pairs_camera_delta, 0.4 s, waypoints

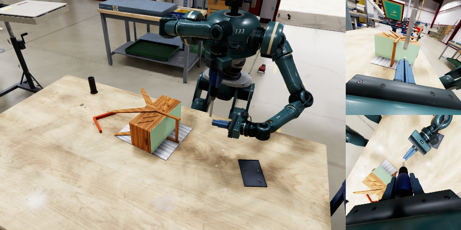R 170 -133 977, -1 79 62, 50 53 -68, 35. L 193 35 1100, -90 -17 41, 43 -55 72, 2. Base. Camera 860, 1 -79 -61

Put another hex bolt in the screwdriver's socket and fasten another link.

R: position x=+0 y=-1 z=+0 grip=-34 | L: position x=-7 y=-3 z=+3 rotation rx=+0.0 ry=-0.1 rz=-0.1 grip=-2 | base forward=+0 left=+0 turn_left=+0.0
